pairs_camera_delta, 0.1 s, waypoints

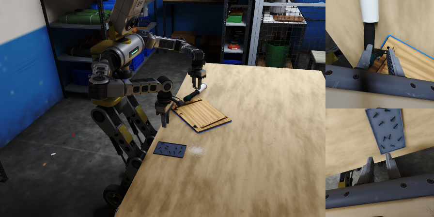R 14 70 1366, 4 86 51, -37 49 -79, 26. L 215 -138 1790, 3 86 51, 67 36 -65, 33. Base. Camera 888, -4 -86 -51

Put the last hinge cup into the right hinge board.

R: position x=+0 y=+0 z=+0 | L: position x=-33 y=+40 z=-49 rotation rx=+0.3 ry=+3.9 rz=+2.3 grip=-10 | base forward=+0 left=+0 turn_left=+0.0
